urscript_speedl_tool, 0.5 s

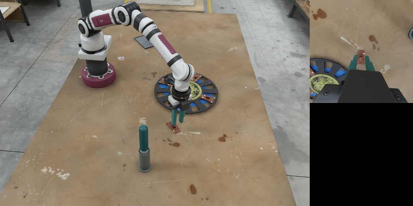R 92 741 671, -1 100 0, -89 -1 -46, 23. Camera 1563, 0 69 72, 100 0 0

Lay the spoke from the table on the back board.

speedl(in_tool([0.001, -0.002, 0.002, 0.00, 0.00, 0.00]), a=5)
rq_move(182)
